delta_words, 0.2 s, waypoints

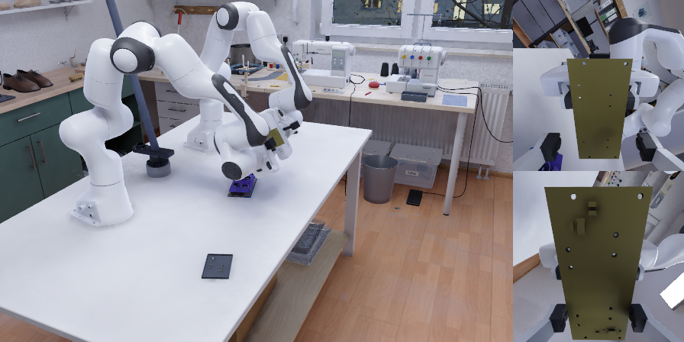R 27 609 1580, 42 1 91, -45 -87 22, 63. L 29 622 1631, -42 0 -91, -45 -87 21, 78. Camera 1587, -1 42 91, 100 2 0

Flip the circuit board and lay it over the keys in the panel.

R right 0 close 11 L left 3 near 6
